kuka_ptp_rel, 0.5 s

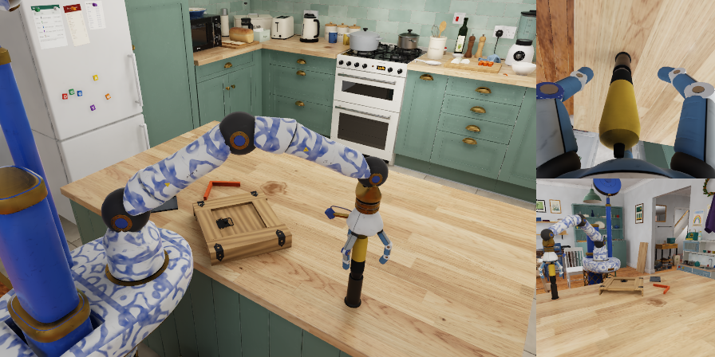R joints 49 49 -3 66 3 65 -41, 429 -456 169, 0 0 -100, 98 -20 0, 100, tips 0 -58 147, 50 29 147, -50 29 147. Torso joints 533. Base. Camera -384 -743 868, 71 51 -49, 59 -81 0

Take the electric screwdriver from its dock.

PTP_REL {A1 0.07, A2 0.47, A3 0.02, A4 0.58, A5 0.03, A6 -1.05, A7 -0.10}
GRIP(100.3)
